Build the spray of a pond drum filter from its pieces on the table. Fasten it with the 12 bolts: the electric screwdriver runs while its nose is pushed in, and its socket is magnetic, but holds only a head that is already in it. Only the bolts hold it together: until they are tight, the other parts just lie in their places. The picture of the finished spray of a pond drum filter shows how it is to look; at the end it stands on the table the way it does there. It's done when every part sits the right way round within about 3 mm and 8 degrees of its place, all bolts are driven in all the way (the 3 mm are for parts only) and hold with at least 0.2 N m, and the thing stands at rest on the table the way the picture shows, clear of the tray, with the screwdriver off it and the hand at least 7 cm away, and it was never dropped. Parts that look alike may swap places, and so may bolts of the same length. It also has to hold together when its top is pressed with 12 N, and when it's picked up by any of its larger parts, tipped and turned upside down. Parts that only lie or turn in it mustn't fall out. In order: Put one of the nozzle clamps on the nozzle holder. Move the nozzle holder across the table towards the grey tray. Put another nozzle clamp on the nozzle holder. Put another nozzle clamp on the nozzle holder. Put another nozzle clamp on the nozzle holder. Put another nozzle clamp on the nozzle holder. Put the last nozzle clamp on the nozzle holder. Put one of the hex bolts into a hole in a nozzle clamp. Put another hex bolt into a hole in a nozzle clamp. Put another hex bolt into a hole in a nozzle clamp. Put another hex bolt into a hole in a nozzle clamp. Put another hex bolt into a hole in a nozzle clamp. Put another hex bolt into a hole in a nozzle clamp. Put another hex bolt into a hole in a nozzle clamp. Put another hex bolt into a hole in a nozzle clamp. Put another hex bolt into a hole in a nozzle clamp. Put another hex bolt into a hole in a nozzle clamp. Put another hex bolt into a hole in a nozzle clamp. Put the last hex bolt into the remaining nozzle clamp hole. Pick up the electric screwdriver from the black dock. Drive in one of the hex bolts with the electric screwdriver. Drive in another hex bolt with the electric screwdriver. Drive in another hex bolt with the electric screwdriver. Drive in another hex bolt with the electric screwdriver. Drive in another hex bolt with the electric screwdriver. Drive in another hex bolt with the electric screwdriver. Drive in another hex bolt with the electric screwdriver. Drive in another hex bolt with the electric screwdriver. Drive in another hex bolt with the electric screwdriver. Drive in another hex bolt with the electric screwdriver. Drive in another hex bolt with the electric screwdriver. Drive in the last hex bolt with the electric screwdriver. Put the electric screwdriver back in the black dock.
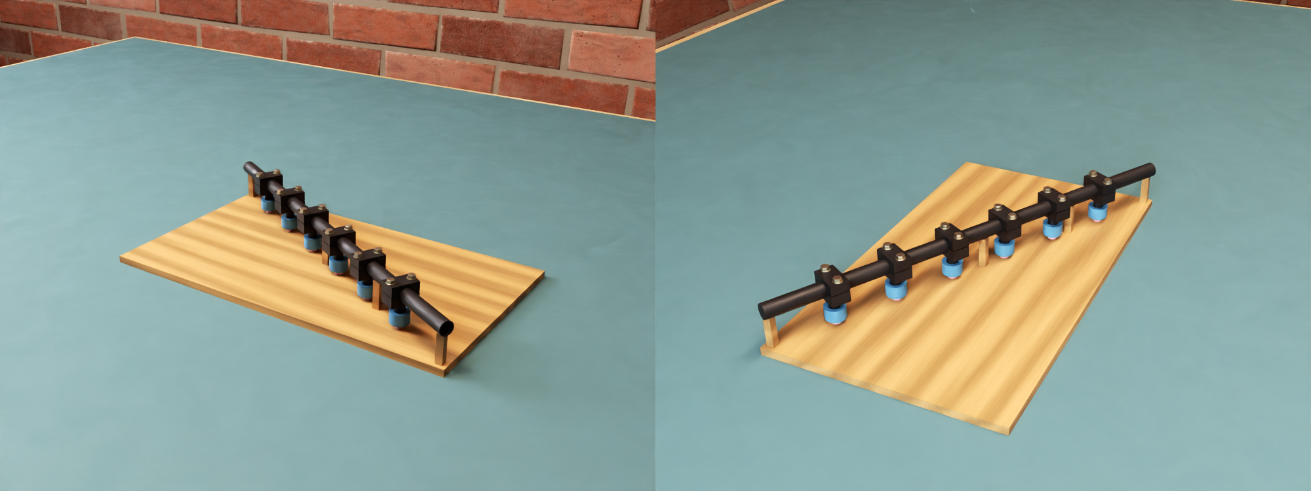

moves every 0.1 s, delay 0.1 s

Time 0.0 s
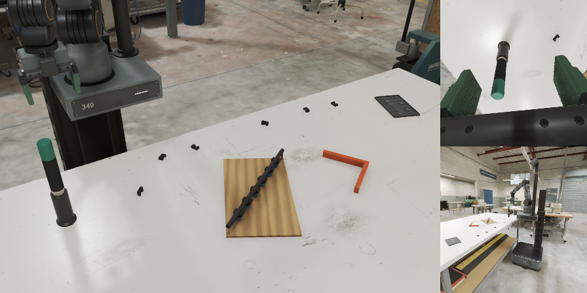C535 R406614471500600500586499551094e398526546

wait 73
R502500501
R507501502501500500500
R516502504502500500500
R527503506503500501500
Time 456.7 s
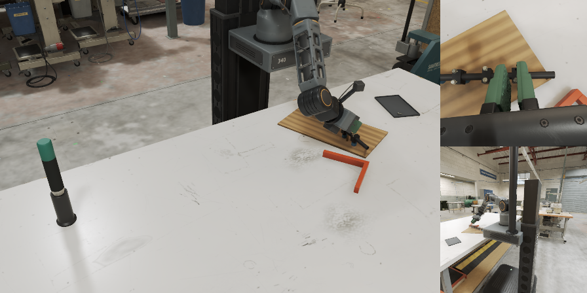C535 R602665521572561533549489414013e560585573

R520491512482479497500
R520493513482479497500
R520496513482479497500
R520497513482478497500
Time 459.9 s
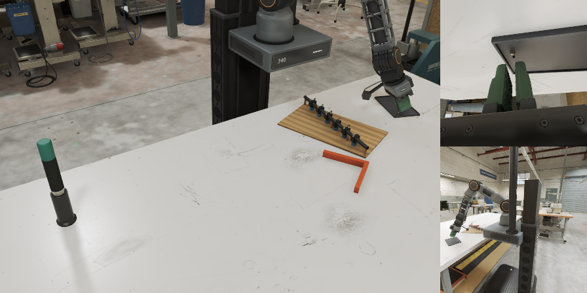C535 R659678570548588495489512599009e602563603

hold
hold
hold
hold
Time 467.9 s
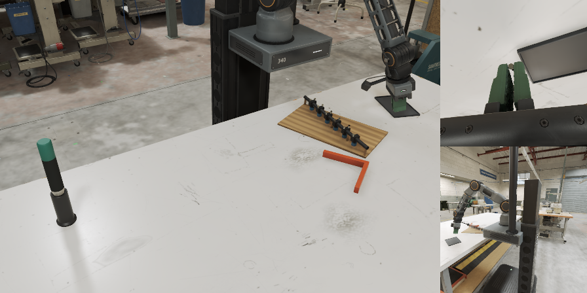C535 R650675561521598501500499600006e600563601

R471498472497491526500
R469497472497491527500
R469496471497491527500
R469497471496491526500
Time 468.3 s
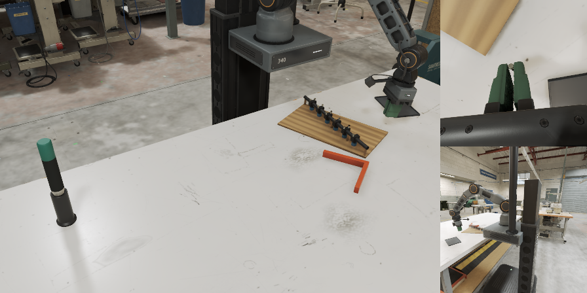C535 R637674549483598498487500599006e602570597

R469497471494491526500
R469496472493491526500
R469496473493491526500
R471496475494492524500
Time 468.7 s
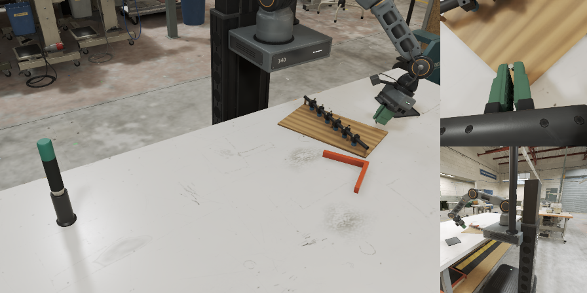C535 R624672536448584486474500597006e604580594

R476497478494493520500
R482497484495494515500
R488498490497496510500
R493499494498498505500
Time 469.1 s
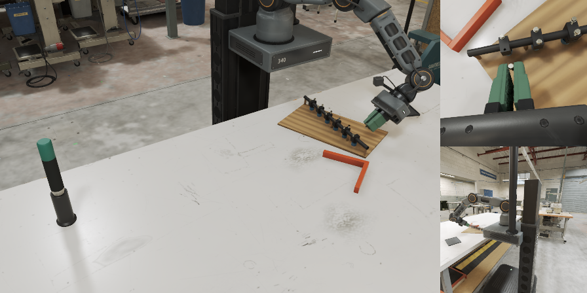C535 R613670526428563472465500594006e604588591

R497500497499499502500
R499501499
hold
hold
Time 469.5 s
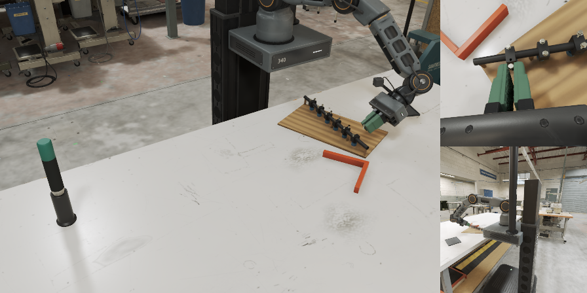C535 R611670525425559470463500593006e604590591

hold
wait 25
R498500499
R494502496
R491504494
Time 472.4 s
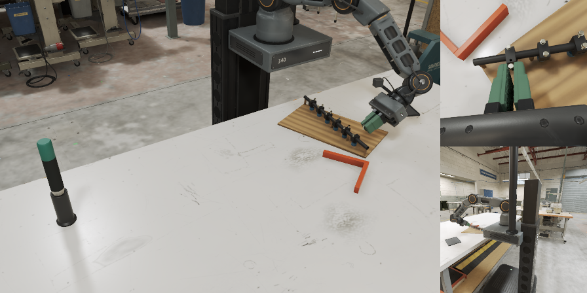C535 R611670524425559470463500593006e604590591

R491505494
R493504496
R497503498
hold
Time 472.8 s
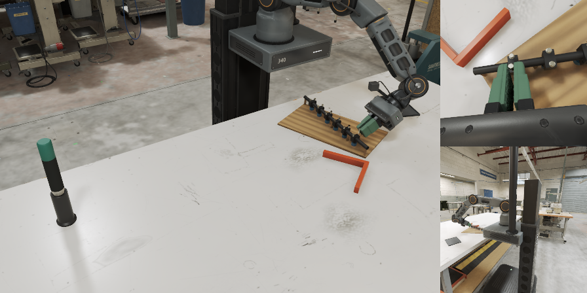C535 R607672522425559470463500593006e602591589

R500501500
R500501500
hold
hold
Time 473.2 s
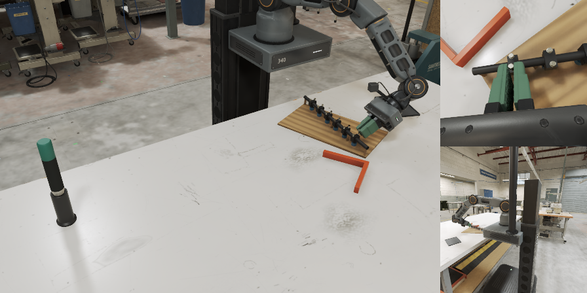C535 R607673522425559470463500593006e602592589

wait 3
R500501500
hold
R500502499
R499502499
R499503500
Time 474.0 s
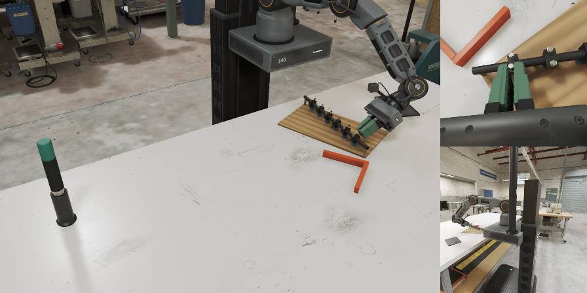C535 R607673522425559470463500593006e602592589

hold
R500500500
hold
hold
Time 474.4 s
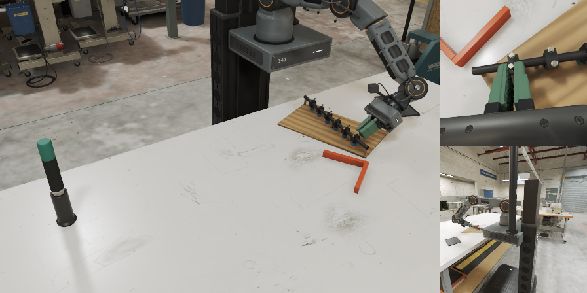C535 R607674522425559470463500593006e602592589

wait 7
R499501501
hold
R500501500
R500501499
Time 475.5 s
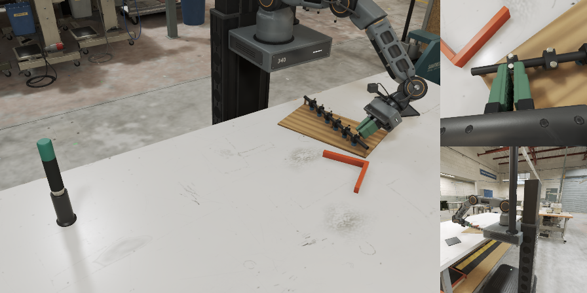C535 R607674522425559470463500593006e602592589

R500501499
hold
R501501500
hold
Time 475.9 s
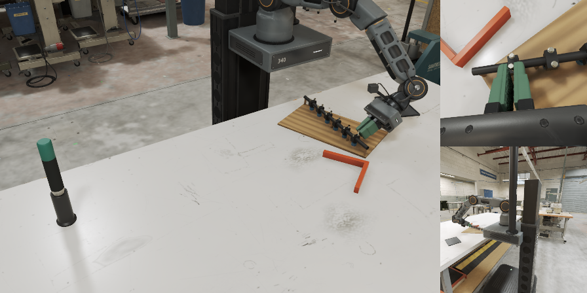C535 R607674522425559470463500593006e602592589

R500502501
hold
hold
R500500500
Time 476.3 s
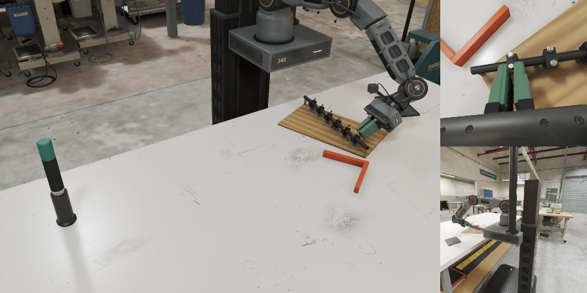C535 R607674522425559470463500593006e602593589

hold
hold
hold
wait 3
R500500499
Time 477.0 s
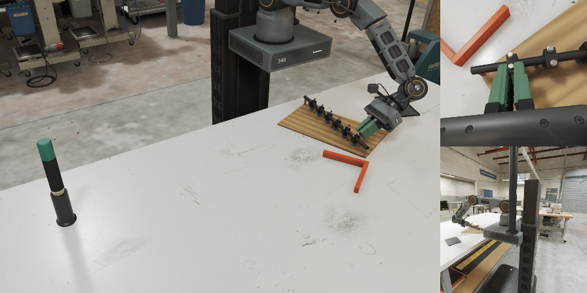C535 R607674522425559470463500593006e602592589

hold
hold
R501501500
R500501501
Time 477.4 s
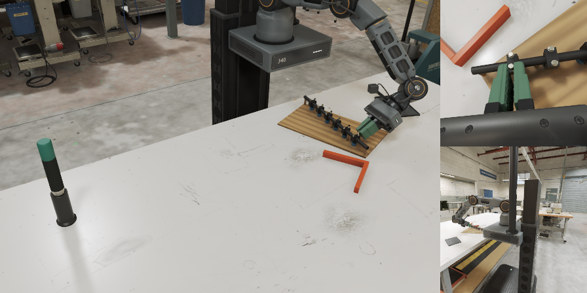C535 R607674522425559470463500593006e602593589

hold
R499500501
R498500501
R498499499
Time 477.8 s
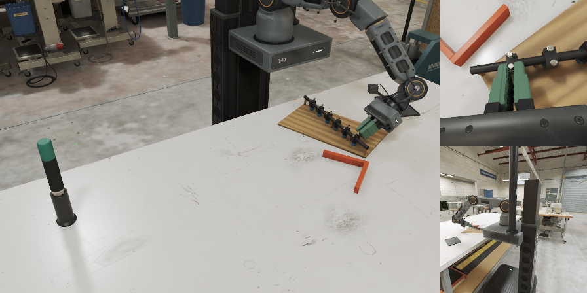C535 R607674522425559470463500593006e602593589

hold
R500500499
hold
hold
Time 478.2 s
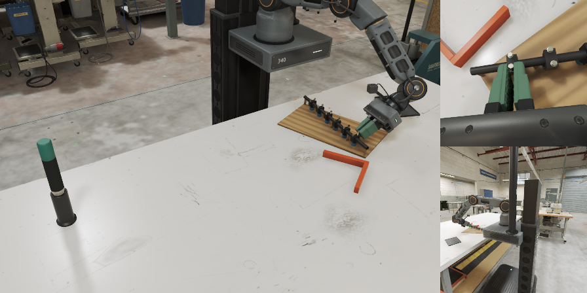C535 R607674522425559470463500593006e602592589

R500501501
R500502501
R500502500
hold
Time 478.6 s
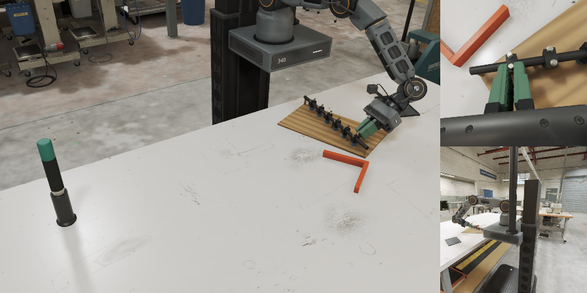C535 R607675522425559470463500593006e602593589

R500501500
hold
hold
hold
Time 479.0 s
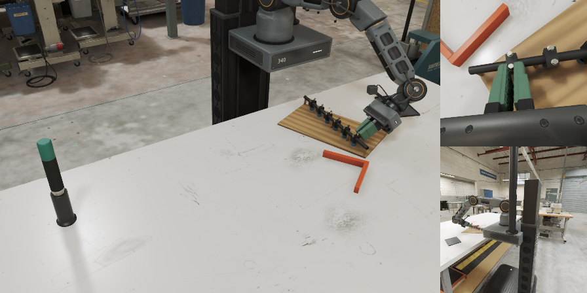C535 R607675522425559470463500593006e602593589

hold
hold
hold
hold
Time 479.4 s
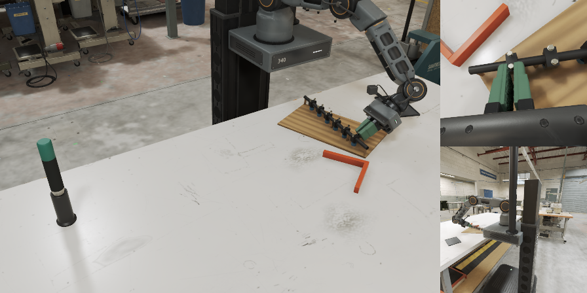C535 R607675522425559470463500593006e602593589

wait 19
R501500500
R501500500500500500514
R501500500500500500506
hold
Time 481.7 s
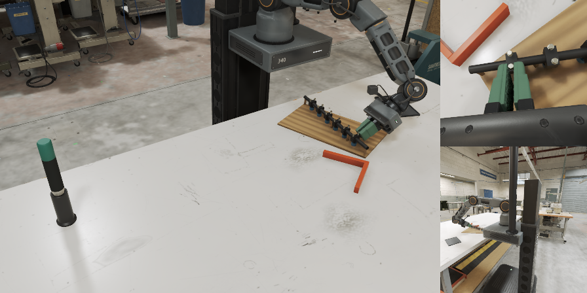C535 R607675522425559470463500593006e602593589

hold
hold
hold
hold
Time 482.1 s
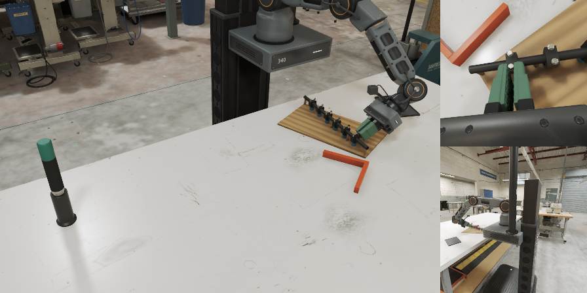C535 R607675522425559470463500593006e602593589

hold
hold
hold
R500498500
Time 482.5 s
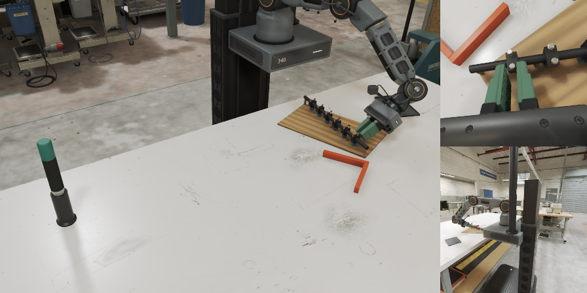C535 R607675522425559470463500593012e602593589

R501492500
R501487503500502499500
R499485509498508496500
R495485514497515492500
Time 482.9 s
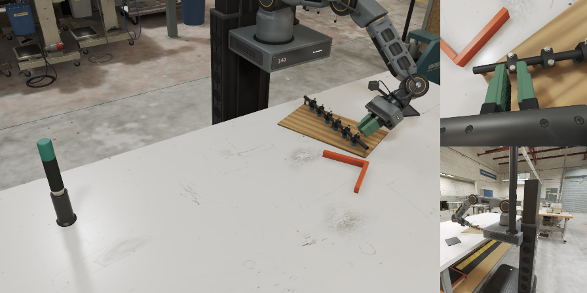C535 R608671523425560472465501594012e602591589

R492486519496521489500
R491487522495524487500
R492487523495525487500
R492488523495525487500
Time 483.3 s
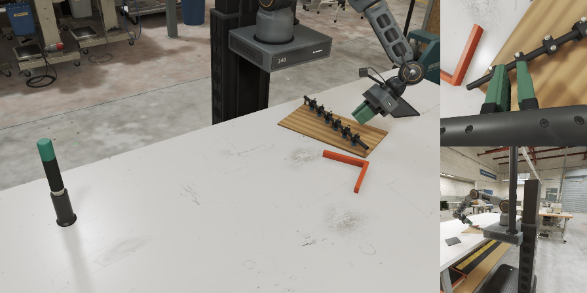C535 R604665531431571490497511599012e599580590

R492489524495525486500
R491490524495526486500
R491490524495526486500
R491491524495525486500
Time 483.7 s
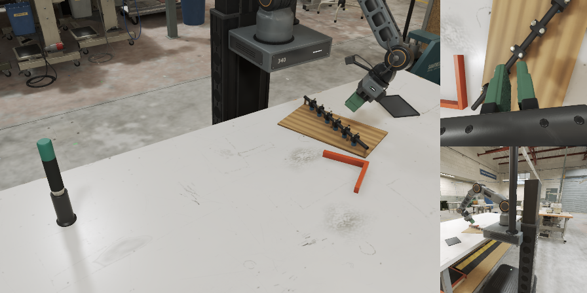C535 R601660542446584507537516592012e592566592

R491492524495525486500
R491492524495525487500
R492493524496525487500
R492493524496524487500
